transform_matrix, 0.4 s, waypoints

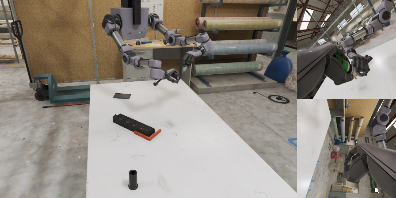R 647 3 271, 55 66 -51, -65 72 24, 0, tips 16 40 108, 21 51 110, 5 44 67, -12 41 59, -27 39 54. L 650 50 382, -5 -43 -90, 7 90 -44, 29, tips 15 -20 124, 22 -64 125, 5 -64 124, -12 -43 56, -28 -40 51. Base. Camera 1629 -1036 831, -71 55 -45, 60 80 2
right matrix: -0.524 -0.652 0.548 0.647 -0.202 0.720 0.663 0.003 -0.828 0.237 -0.509 0.271; gripper: 0.000; thumb: 0.016 0.040 0.108; index: 0.021 0.051 0.110; middle: 0.005 0.044 0.067; ring: -0.012 0.041 0.059; little: -0.027 0.039 0.054
left matrix: -0.996 0.074 -0.052 0.650 0.089 0.897 -0.433 0.050 0.015 -0.436 -0.900 0.382; gripper: 0.029; thumb: 0.015 -0.020 0.124; index: 0.022 -0.064 0.125; middle: 0.005 -0.064 0.124; ring: -0.012 -0.043 0.056; little: -0.028 -0.040 0.051
base: 0.000 0.000 0.000

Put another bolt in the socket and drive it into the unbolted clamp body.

right matrix: -0.527 -0.650 0.548 0.648 -0.202 0.721 0.662 0.003 -0.826 0.238 -0.511 0.272; thumb: 0.016 0.044 0.106; index: 0.021 0.047 0.107; middle: 0.005 0.044 0.068; ring: -0.011 0.041 0.059
left matrix: -0.998 0.042 -0.047 0.650 0.058 0.902 -0.429 0.050 0.025 -0.430 -0.902 0.384; gripper: 0.014; thumb: 0.018 -0.053 0.114; index: 0.021 -0.044 0.117; middle: 0.005 -0.045 0.114; little: -0.027 -0.040 0.051
